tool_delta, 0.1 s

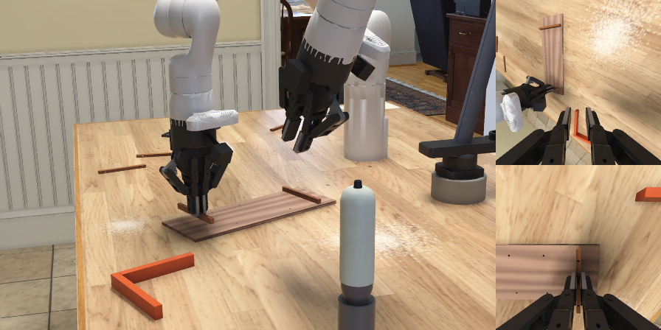R -97 396 1203, 1 100 0, -81 1 -59, 5. L 66 244 1048, -28 89 36, 55 45 -70, 22. Camera 450, -1 27 96, 100 3 0

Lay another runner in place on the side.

R500500503500500500495
